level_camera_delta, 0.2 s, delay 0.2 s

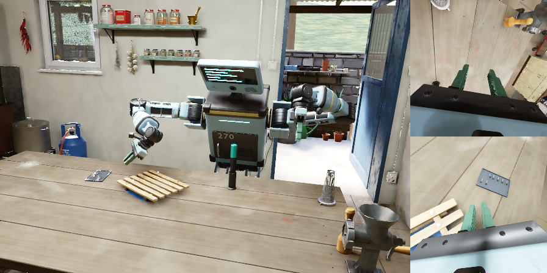R -397 575 1584, -70 72 0, -37 -37 85, 14. L 422 362 1358, -10 91 -41, -22 -42 -88, 44. Base. Camera 691, 1 26 97, 100 -3 0

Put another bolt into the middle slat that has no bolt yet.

R461512507478526507500 L500500500 B500500500
